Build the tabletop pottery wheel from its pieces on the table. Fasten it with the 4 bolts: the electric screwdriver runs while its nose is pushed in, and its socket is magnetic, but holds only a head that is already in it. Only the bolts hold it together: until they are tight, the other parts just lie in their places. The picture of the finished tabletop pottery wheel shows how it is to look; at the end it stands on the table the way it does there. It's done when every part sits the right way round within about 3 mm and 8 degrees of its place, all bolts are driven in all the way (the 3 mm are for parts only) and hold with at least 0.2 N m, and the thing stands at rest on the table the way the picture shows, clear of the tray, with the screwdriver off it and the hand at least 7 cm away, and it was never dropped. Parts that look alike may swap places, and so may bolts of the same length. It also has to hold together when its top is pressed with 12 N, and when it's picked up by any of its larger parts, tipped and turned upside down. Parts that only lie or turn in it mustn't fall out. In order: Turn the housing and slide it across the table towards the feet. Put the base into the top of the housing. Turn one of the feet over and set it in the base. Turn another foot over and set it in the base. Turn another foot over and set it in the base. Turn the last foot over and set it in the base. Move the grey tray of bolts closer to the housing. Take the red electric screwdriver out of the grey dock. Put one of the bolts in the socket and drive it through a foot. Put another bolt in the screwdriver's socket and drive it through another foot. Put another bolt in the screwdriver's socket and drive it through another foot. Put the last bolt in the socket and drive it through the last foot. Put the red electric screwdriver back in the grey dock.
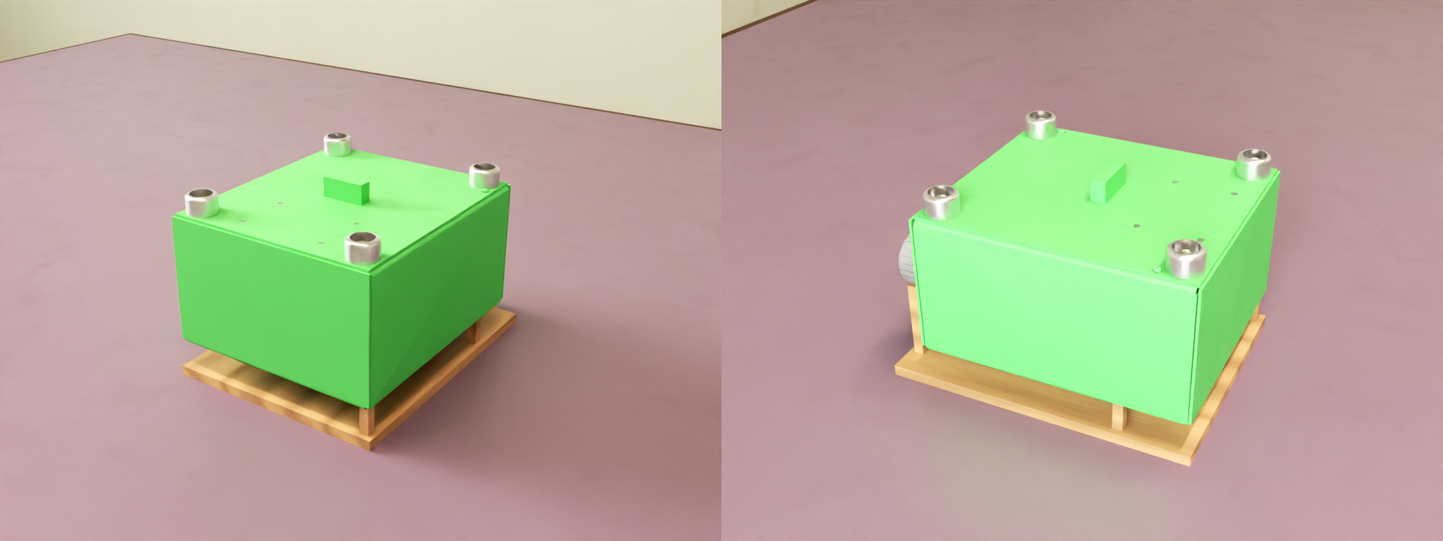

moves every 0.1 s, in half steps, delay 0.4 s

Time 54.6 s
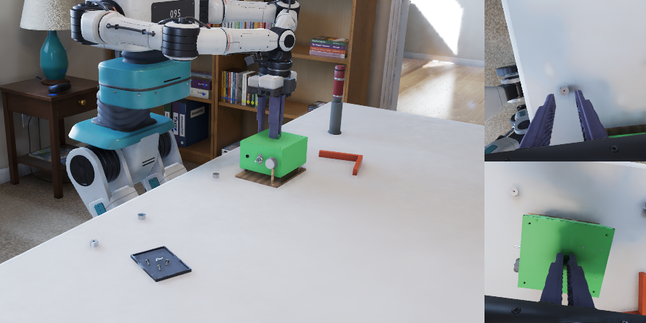C519 R523619659501600499557501582008e463549616 L522636714497600500586502449034e536549784

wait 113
R500504500500500500522
hold
hold
hold
hold
hold
R500496500 L500502500
R500492497 L500508500
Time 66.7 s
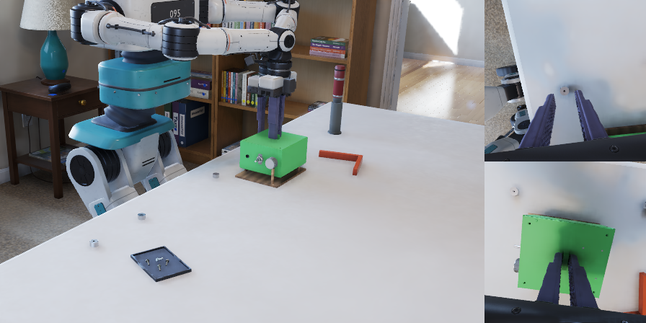C519 R523620659501600499557501582024e463550616 L522636714497600500586502449034e536549784

R500486497 L499516501
R500482500 L499526501
R499480501 L500532503
R499482501 L500532503
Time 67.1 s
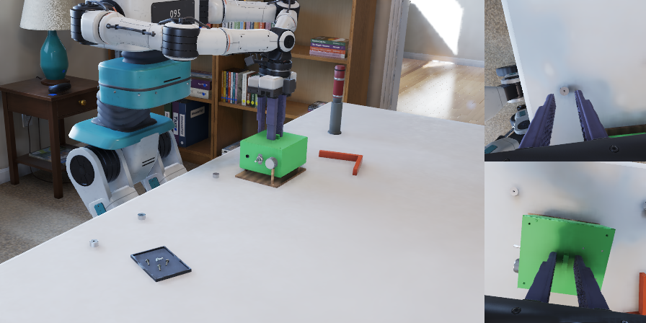C519 R523619659501600499557501582030e463549616 L522637714497600500586502449034e536549783

R499488499 L499528501
L500518500
R500498500 L500510500
hold
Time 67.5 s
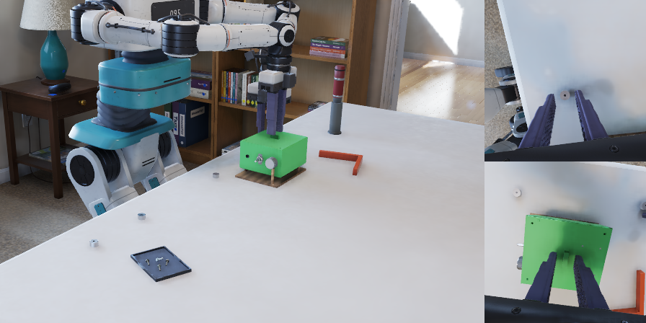C519 R523616659501600499557501582030e463548616 L522643715497600500586502449034e536552783

hold
L500500500500500500466
hold
hold
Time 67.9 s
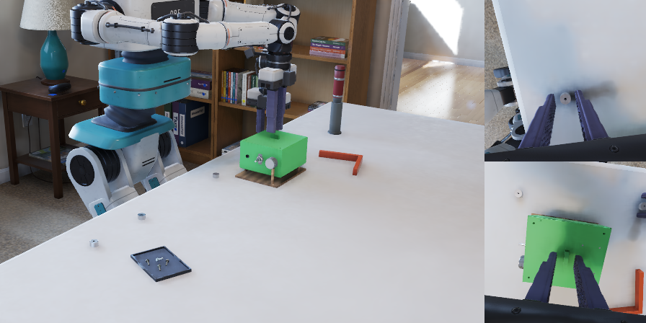C519 R523614659501600499557501582030e463547616 L522646715497600500586502449034e536554783

hold
hold
hold
hold
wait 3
